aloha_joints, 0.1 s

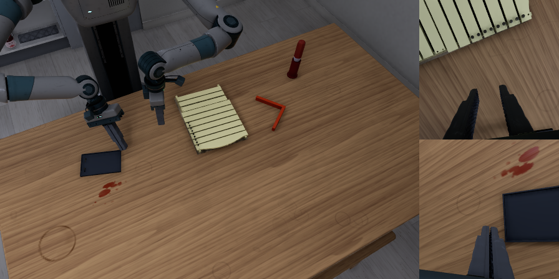R joints 86 41 -113 123 -138 61 -49, 590 -144 50, 46 17 -87, -45 -81 -39, 2. L joints 73 18 -77 99 -105 100 149, 576 22 115, 0 0 -100, 94 -33 0, 36. Torso joints 683. Base. Camera 1363 -198 1133, -50 27 -82, 46 89 2
[1.281, 0.314, -1.340, 1.735, -1.828, 1.745, 2.593, 0.28, 1.505, 0.709, -1.980, 2.139, -2.405, 1.065, -0.847, 0.01, 0.683, 0.000, 0.000, 0.000]

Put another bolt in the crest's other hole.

[1.279, 0.314, -1.342, 1.734, -1.830, 1.743, 2.592, 0.28, 1.414, 0.759, -1.869, 2.141, -2.393, 0.965, -0.623, 0.00, 0.684, 0.000, 0.000, 0.000]
